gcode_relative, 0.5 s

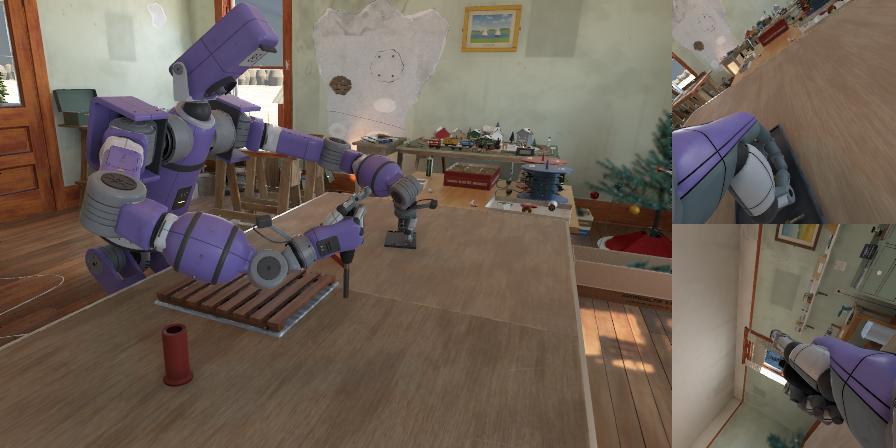R 631 -146 1008, -2 94 34, 99 -2 13, 0, tips 67 95 79, 21 34 77, 6 29 63, -11 27 58. L 591 385 759, -1 3 -100, 23 -97 -3, 0, tips 18 -40 106, 19 -52 108, 7 -43 70, -10 -40 61. Base. Camera 970 -969 1237, -40 87 -29, 90 43 2

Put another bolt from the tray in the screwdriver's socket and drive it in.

T2 G91 G1 X0.1 Y-0.1 Z4.5
T2 M100 (middle) 0.0 -0.1 -4.5
T2 M100 (ring) 0.0 -1.2 -4.1
